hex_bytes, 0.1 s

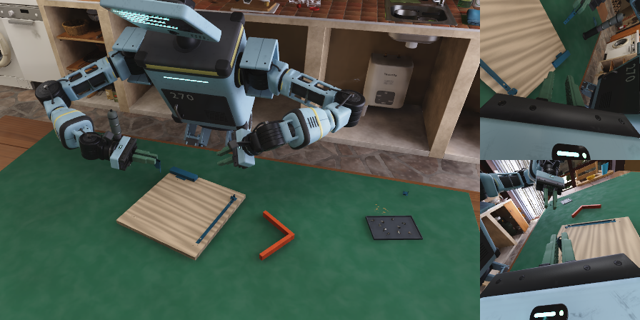R -294 737 981, 98 16 -15, -16 11 -98, 8. L -69 730 972, -72 61 33, -8 -54 84, 23. Base. Camera 889, -1 60 80, 100 1 0

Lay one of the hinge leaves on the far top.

7CE82A7F380675B6D4FFF7257CB74E8457AB792CA3800800800
